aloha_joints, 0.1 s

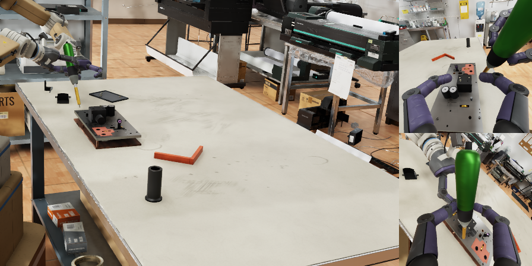R joints 54 43 -67 133 -31 -41 141, 400 -37 980, 56 71 -43, 81 -36 46, 27, tips 0 -22 145, 0 21 146. L joints 54 40 -85 107 2 -9 146, 454 9 937, 48 -85 -22, -87 -49 -3, 47, tips 0 32 130, 0 -32 131. Torso joints 480. Base. Camera 833 -2004 1457, 2 94 -33, 100 1 8
[0.940, 0.694, -1.480, 1.869, 0.038, -0.151, 2.549, 0.37, 0.000, 0.032, 0.130, 0.000, -0.032, 0.131, 0.944, 0.753, -1.176, 2.325, -0.535, -0.715, 2.467, 0.21, 0.000, -0.022, 0.145, 0.000, 0.021, 0.146, 0.480, 0.000, 0.000, 0.000]

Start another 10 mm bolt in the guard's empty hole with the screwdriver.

[0.908, 0.675, -1.471, 1.852, 0.079, -0.132, 2.548, 0.38, 0.000, 0.032, 0.130, 0.000, -0.031, 0.131, 0.852, 0.724, -1.134, 2.314, -0.381, -0.824, 2.496, 0.09, 0.000, 0.006, 0.132, 0.000, -0.018, 0.125, 0.481, 0.000, 0.000, 0.000]
